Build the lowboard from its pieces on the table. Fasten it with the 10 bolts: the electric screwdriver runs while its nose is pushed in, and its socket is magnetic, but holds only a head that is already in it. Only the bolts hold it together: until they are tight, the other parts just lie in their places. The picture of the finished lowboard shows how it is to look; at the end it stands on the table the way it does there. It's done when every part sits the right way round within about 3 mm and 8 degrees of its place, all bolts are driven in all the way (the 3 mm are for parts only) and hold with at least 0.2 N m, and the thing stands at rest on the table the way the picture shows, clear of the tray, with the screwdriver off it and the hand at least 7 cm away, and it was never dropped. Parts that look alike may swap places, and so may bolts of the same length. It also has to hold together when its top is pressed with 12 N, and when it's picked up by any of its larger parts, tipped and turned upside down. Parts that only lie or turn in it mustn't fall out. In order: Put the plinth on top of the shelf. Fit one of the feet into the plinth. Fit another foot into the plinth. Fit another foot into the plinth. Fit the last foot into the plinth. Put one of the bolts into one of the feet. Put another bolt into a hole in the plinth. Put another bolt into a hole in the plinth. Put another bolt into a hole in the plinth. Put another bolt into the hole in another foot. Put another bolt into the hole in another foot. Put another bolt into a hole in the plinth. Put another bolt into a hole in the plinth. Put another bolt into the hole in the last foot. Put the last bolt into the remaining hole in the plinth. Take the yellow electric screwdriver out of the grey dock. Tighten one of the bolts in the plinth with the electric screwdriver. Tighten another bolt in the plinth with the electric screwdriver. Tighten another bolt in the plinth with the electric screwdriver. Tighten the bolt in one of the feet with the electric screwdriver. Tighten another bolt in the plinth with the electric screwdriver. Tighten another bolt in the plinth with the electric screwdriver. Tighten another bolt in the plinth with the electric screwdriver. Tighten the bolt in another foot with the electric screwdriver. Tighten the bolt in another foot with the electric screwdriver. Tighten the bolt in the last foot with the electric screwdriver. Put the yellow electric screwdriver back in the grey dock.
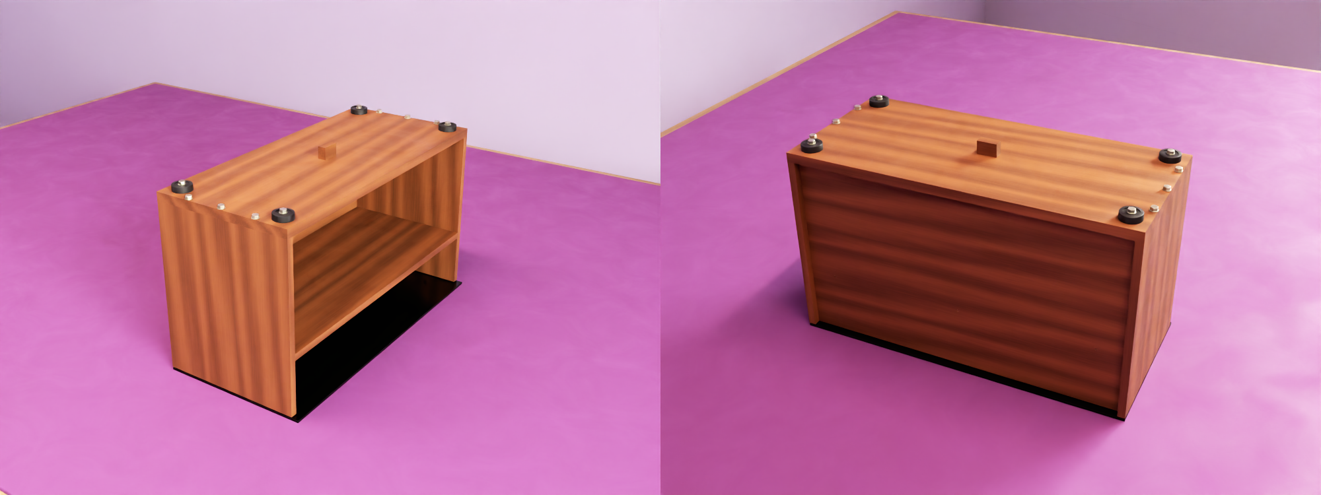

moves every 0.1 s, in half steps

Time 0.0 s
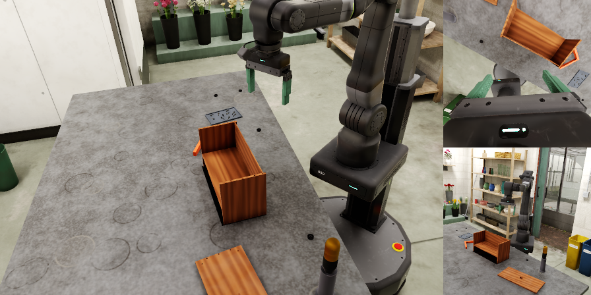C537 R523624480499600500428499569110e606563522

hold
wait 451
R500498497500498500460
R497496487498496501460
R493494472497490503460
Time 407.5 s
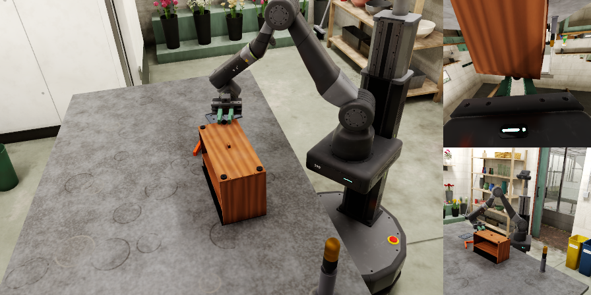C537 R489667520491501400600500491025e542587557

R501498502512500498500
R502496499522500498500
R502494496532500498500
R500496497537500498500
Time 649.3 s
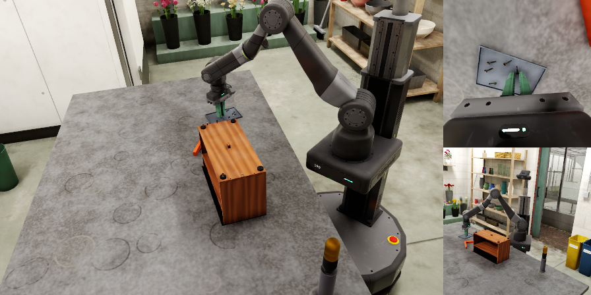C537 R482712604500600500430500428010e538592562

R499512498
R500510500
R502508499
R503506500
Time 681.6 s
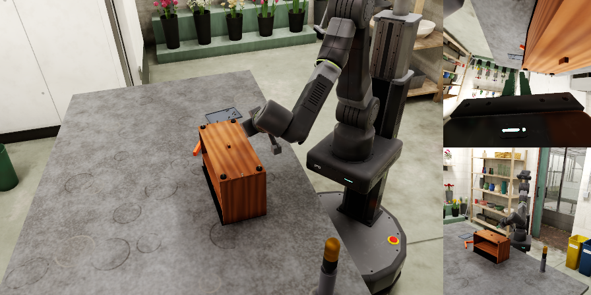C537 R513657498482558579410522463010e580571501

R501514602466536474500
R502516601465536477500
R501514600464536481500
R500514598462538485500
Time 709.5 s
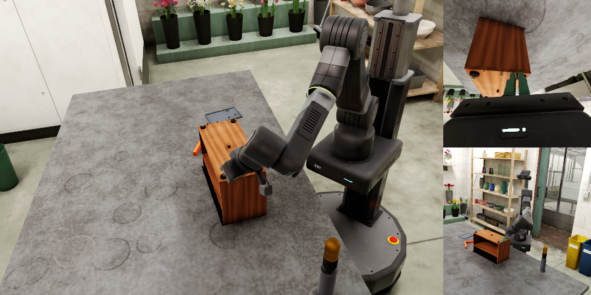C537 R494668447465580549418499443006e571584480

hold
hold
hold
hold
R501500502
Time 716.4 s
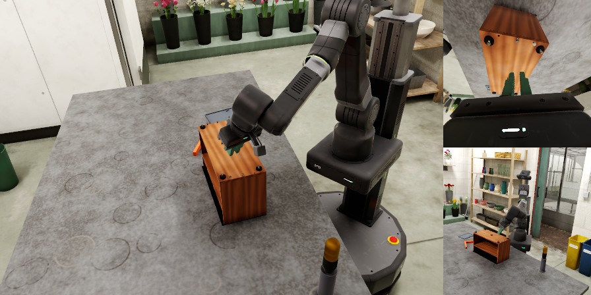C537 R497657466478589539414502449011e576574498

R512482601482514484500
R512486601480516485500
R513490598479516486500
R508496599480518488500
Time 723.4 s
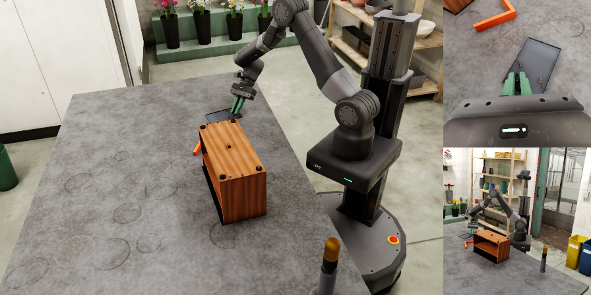C537 R497712607457571445421499561011e553596590

R502508499
R502506499
hold
R502502499500500500489
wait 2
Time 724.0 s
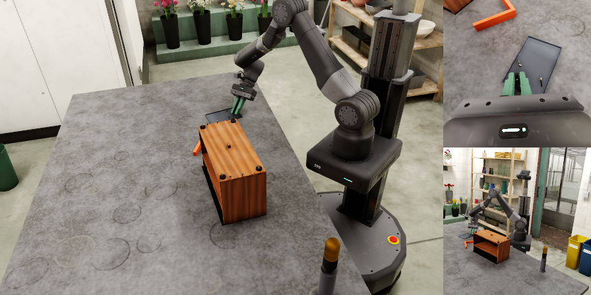C537 R497712607456571444421499561011e553596591

hold
R499502498502500499500
R499502498
hold
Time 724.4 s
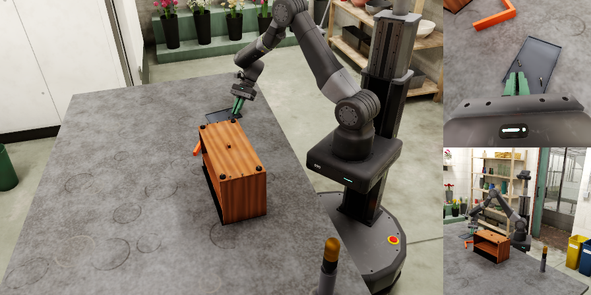C537 R497712607457571445421499561006e553596590

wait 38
R500496497
R500488500
R500480500
R502478499
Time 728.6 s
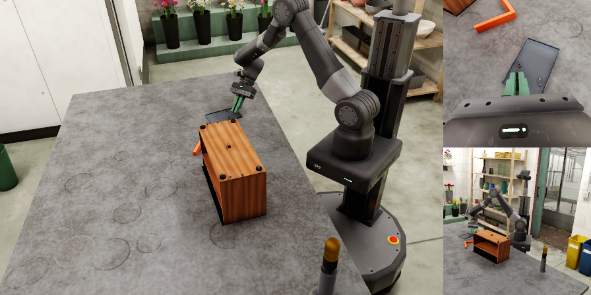C537 R497710608457571445421499561006e554595590

R502476493502498499500
R501476486
R504464473503494495500
R507446461505490491500
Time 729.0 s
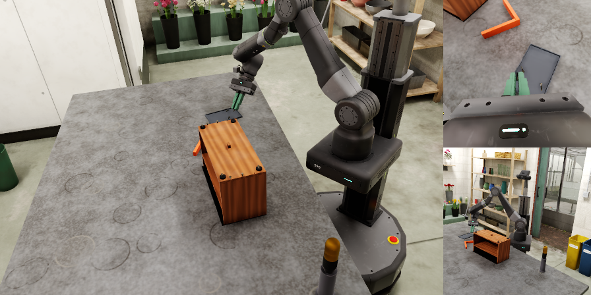C537 R497703604460573445419501559006e556591585

R509428444508486488500
R509420431510484484500
R509422423512482483500
R511430419512480483500
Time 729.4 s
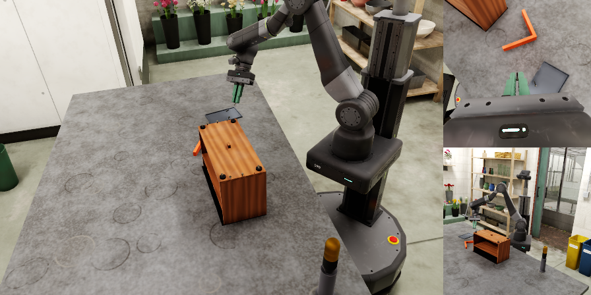C537 R499687589475581447413505549006e561580569

R512436416513480484500
R513440415514480486500
R516444412516478485500
R515444411517478486500
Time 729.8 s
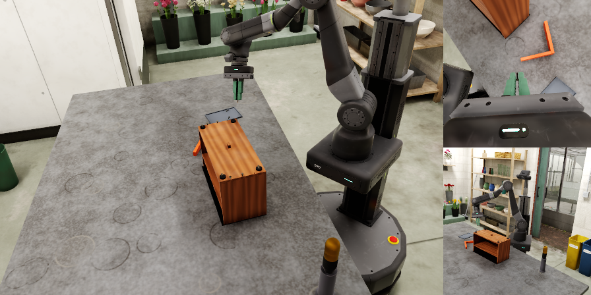C537 R502674571492589455407511536006e568572553

R514448409518478488500
R515452408520476486500
R512458407520476486500
R510458407520476489500
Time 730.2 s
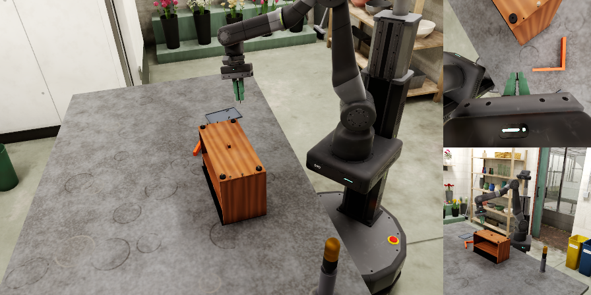C537 R504665552507595469404515522006e576567540

R511462406522476492500
R514468403523474494500
R516472399523474494500
R515474398523476494500
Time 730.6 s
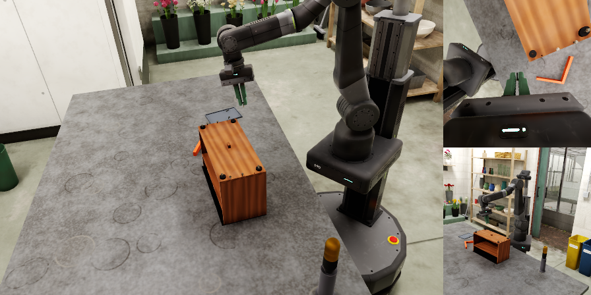C537 R507658531516598488402517507006e582566532

R512474395524476498500
R510476394524476498500
R510480394524476501500
R508486396525478503500
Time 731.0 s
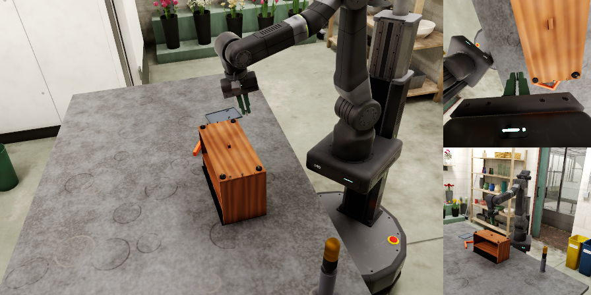C537 R509653508516598510402517493006e584566524

R509492397525480505500
R511498399526482507500
R510504402526484510500
R505506401526484510500
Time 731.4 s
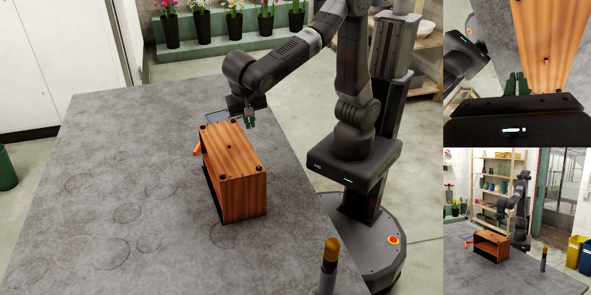C537 R510653486508595531402514483006e582568513

R501508403524486511500
R503512405524488514500
R506516405524490517500
R505522401525492518500
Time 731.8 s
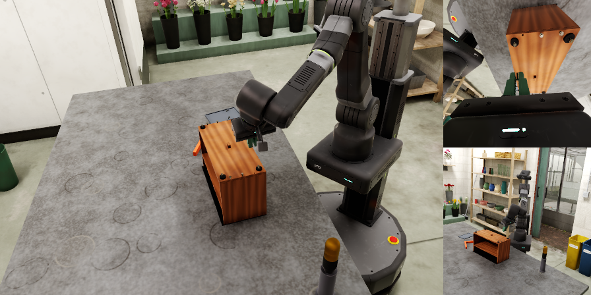C537 R511655468497589546403508477006e578573498

R502530408522494518500
R502538423521496516500
R502536452514496511500
R502532480
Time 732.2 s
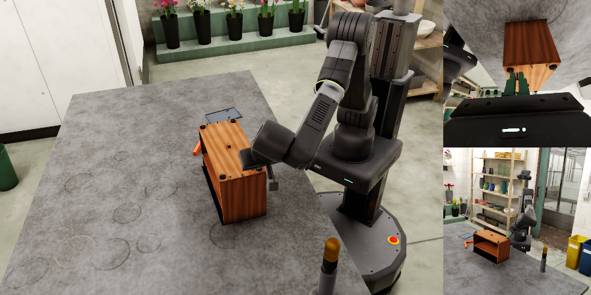C537 R511663451485579559403501474006e575582481

R500520500498500501500
hold
hold
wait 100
R503500503
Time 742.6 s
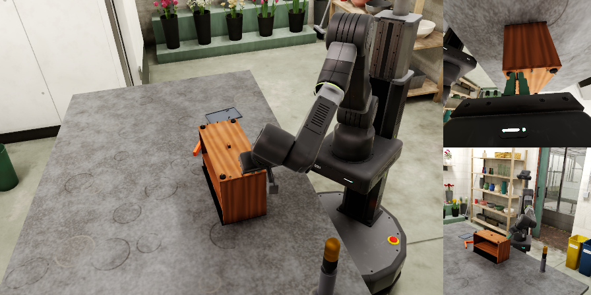C537 R511665451485580558403501475006e575582480

R503502503
R502506506
R501508504
R501508504
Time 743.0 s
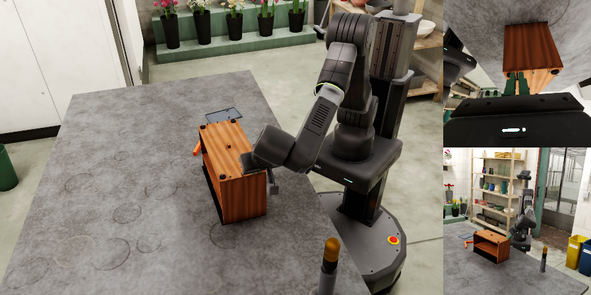C537 R511667452485580558403501475006e575582480

hold
R501502502
R501502502
hold
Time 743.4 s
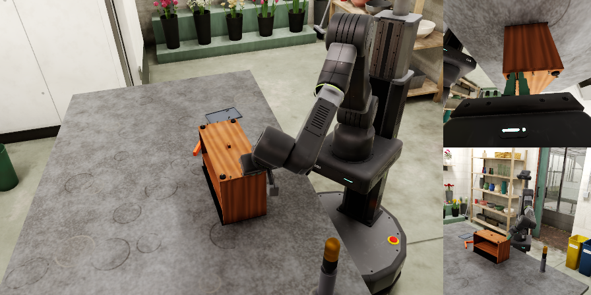C537 R511668452485580558403501474006e575583480

hold
hold
hold
hold
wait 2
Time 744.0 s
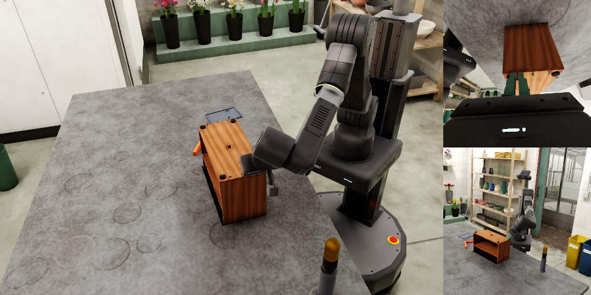C537 R511668452485580558403501474006e575582480

hold
hold
hold
hold
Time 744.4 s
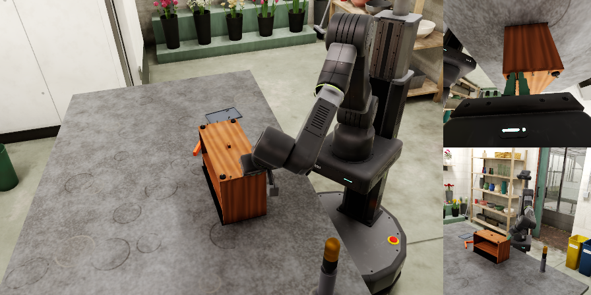C537 R511668452485580558403501474006e575582480

hold
hold
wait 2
R500500503
R500504503
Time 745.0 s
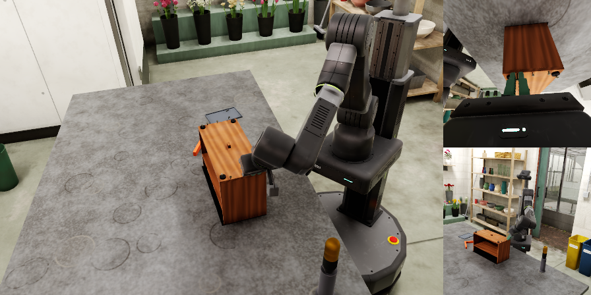C537 R511668452485580558403501474006e575583480

R501506504
R501506504500500500514
R501502504500500500504
hold
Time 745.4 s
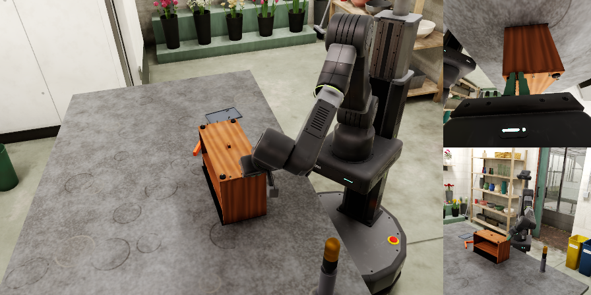C537 R511669452485580558403500474006e574583480

hold
hold
hold
hold
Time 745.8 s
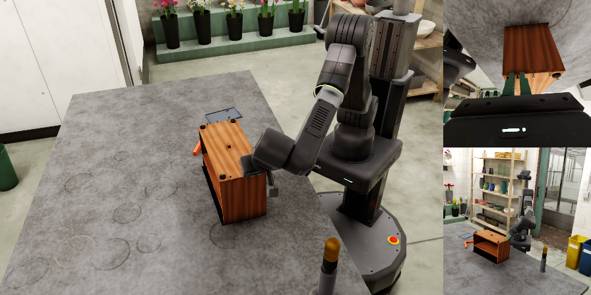C537 R511669452485580558403501474010e574583480

hold
hold
hold
hold
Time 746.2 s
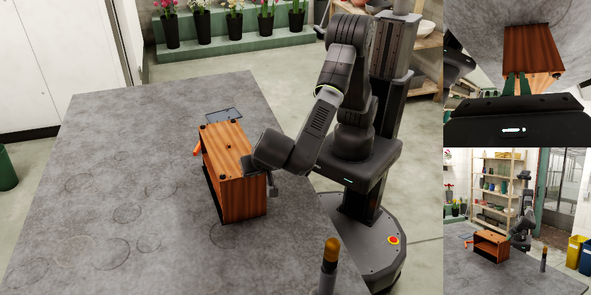C537 R511669452485580558403501475010e574583480

hold
hold
hold
hold
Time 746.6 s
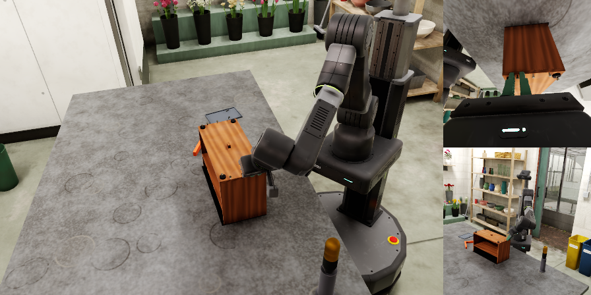C537 R511669452485580558403501475010e574583480

hold
hold
hold
hold
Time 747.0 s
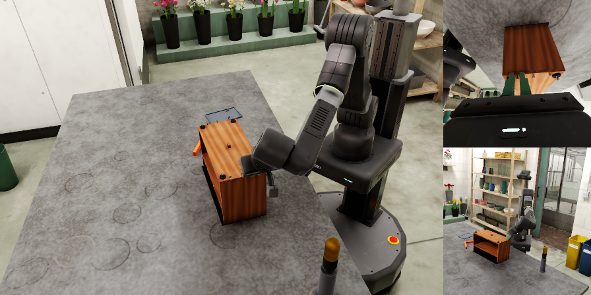C537 R511669452485580558403501475010e574583480

hold
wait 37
R500494500
R502484499
R503476497
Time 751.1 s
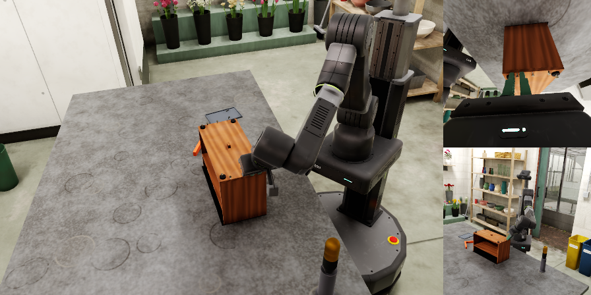C537 R511667452485580558403501475010e575583480

R503472495
R503474500
R500482513497500500500
R497482531495500497500
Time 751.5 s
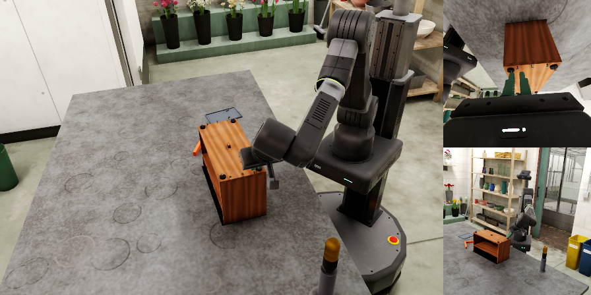C537 R511662453485581557403501474010e576581482

R496476552491502495500
R494472572486502496500
R491472590485504497500
R487474598485504494500
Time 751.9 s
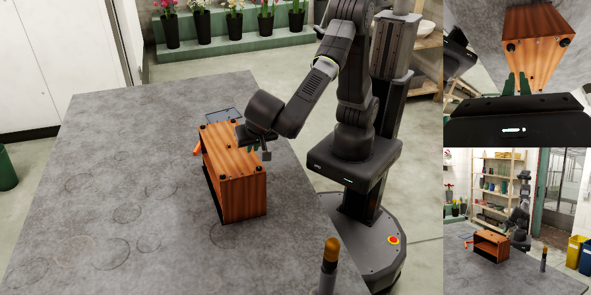C537 R510657469489586549403502476010e578574495

R484478601485506494500
R487480601486508496500
R494482603486510499500
R495488605486510499500
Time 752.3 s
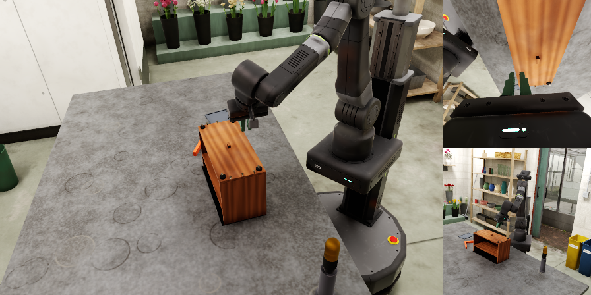C537 R507654487494591541402502481010e582568510

R491498603486512499500
R487508601489514499500
R484512598489514499500
R485514599487514500500
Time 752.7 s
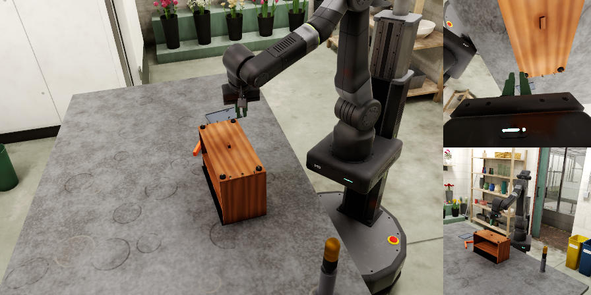C537 R504655512499595531400502491010e585566520

R488516600488514502500
R489518601491516502500
R488522603491516502500
R485526602491516502500
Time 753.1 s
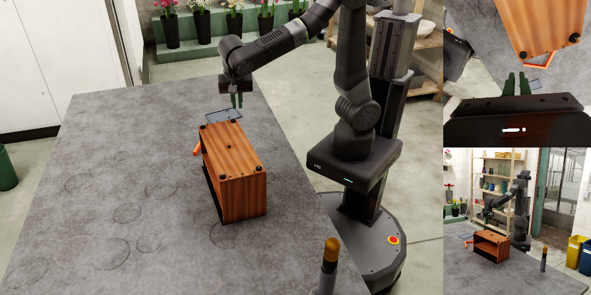C537 R501660534502597523400501503010e584566526

R484528601491516502500
R484530598491516502500
R486532597491516502500
R488536593493516503500
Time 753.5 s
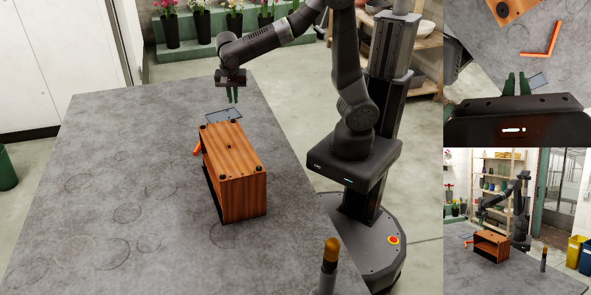C537 R497667555503599516401501515010e577567532

R488538587493514503500
R487542583494512502500
R487548583494512502500
R487552580494512502500
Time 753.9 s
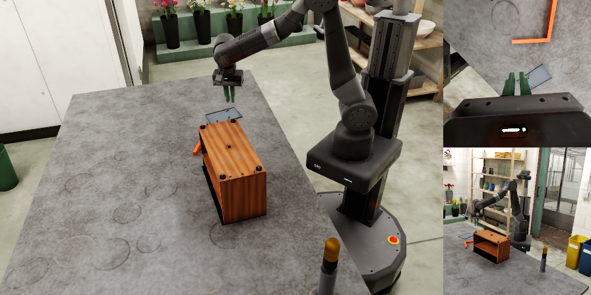C537 R495675571503599511403500523010e568570538

R487554580495510504500
R487556580495508504500
R490562580493508503500
R491570577493506503500
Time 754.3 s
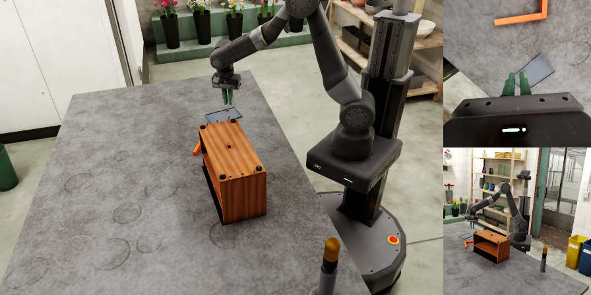C537 R492688588501600506404500530010e557576548

R496576571495506504500
R497578559497504503500
R496576549497502503500
R496564537497502503500
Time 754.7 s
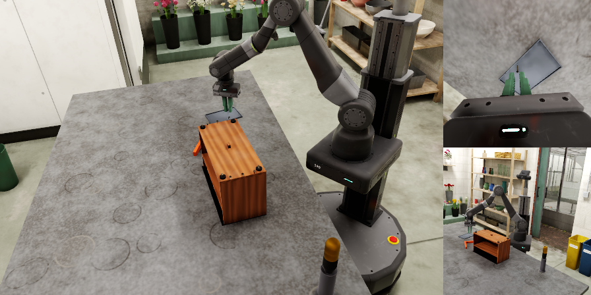C537 R490706603500600501405499532010e546585559

R500544518
R501524504
R502510499
hold
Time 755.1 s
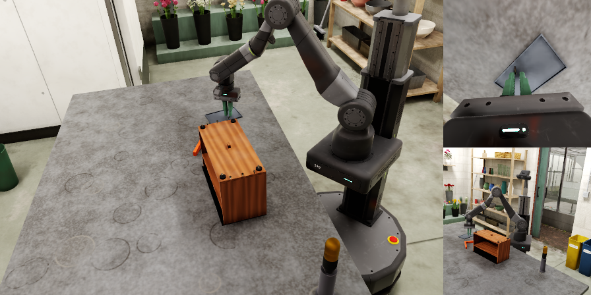C537 R490711604499600501406499533010e543588562

hold
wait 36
R504502499500504500500
R507504499500510500500
R506508501500510500500
